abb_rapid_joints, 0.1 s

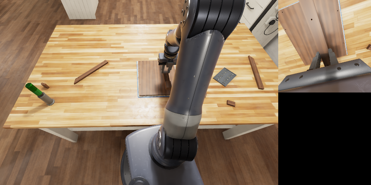R joints 17 36 93 0 52 -7, 473 -129 881, -1 1 -100, -19 -98 0, 28. Torso joints 471. Base. Camera 7 139 1480, 50 -11 -86, -22 -98 0
MoveAbsJ [17.4,35.9,92.8,-0.1,51.5,-6.6], vmax, fine, tool0;
g_MoveTo 28.0;
Set_torso [470.6];
Set_base [0.0,0.0,0.0];

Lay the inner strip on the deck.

MoveAbsJ [19.7,38.1,91.7,-0.1,50.4,-8.9], vmax, fine, tool0;
g_MoveTo 17.6;
